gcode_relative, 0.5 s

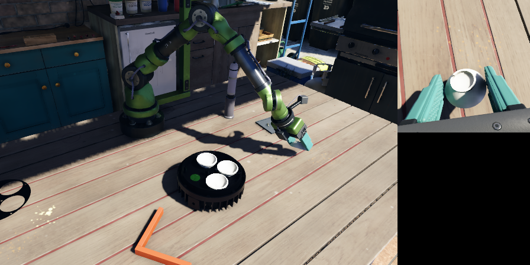R 456 359 51, 25 57 -78, 96 -5 27, 59. Camera 861 -393 590, -66 51 -55, 59 80 4

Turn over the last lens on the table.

G91 G1 X1.2 Y-36.2 Z-0.4 A-17.8 B-5.1 C9.0 S54.4
